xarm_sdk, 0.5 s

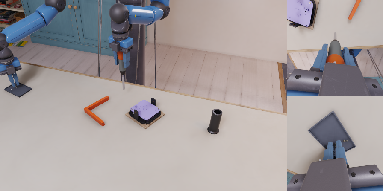R 480 -389 39, 0 0 -100, 80 -60 0, 8. L 368 136 188, 0 0 -100, -26 -97 0, 37. Base. Camera 1296 536 807, -74 -24 -62, -31 95 0
right.set_servo_cartesian([479.9, -389.3, 38.7, 180.0, 0.3, 52.8])
right.set_gripper_position(74)
left.set_servo_cartesian([368.1, 136.4, 188.1, -179.9, 0.2, -15.0])
left.set_gripper_position(332)
base.move(0.0, 0.0, 0.0)

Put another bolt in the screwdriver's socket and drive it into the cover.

right.set_servo_cartesian([479.8, -388.4, 32.5, 180.2, 0.1, 52.6])
right.set_gripper_position(82)
left.set_servo_cartesian([367.9, 136.3, 189.2, -179.9, 0.2, -15.0])
left.set_gripper_position(243)
